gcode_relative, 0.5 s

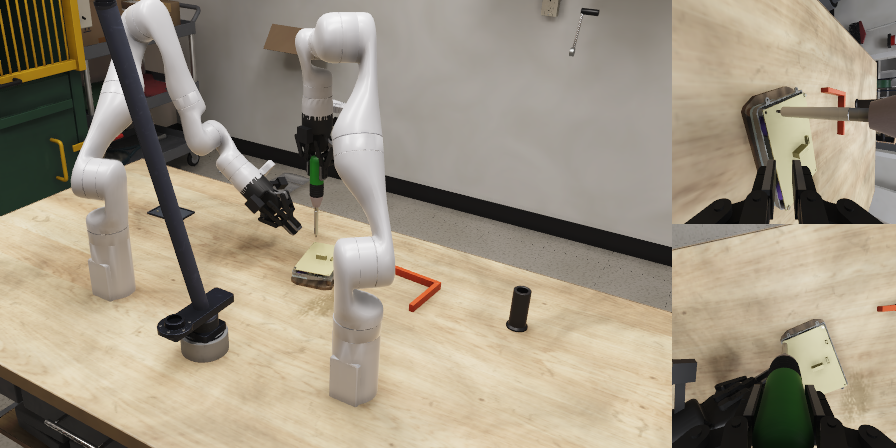R 473 30 245, 2 1 -100, -18 -98 -1, 36. L 424 74 96, 11 -76 -63, -4 -64 77, 14. Camera -912 -861 917, 77 46 -45, 52 -85 2

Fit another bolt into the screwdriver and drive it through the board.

T1 G91 G1 X0.0 Y1.3 Z-5.9 A0.0 B0.0 C0.0 S25.8
T2 G91 G1 X-20.4 Y-23.9 Z-4.1 A0.5 B16.8 C16.8 S14.0
